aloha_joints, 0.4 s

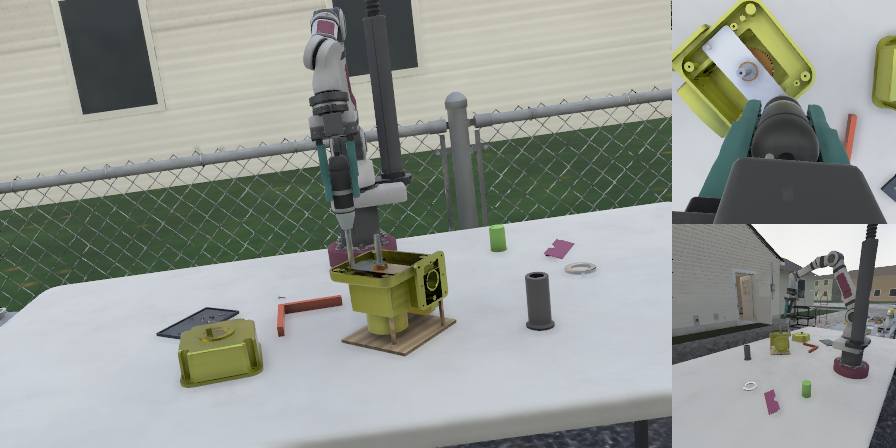R joints 4 21 87 -17 69 -26, 468 -29 1026, 23 1 -97, 3 -100 0, 36. Camera 1689 -28 1258, -97 -2 -23, 2 99 -14
[0.074, 0.367, 1.512, -0.304, 1.201, -0.452, 0.45]

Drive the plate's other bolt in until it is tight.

[0.071, 0.372, 1.519, -0.301, 1.189, -0.443, 0.00]
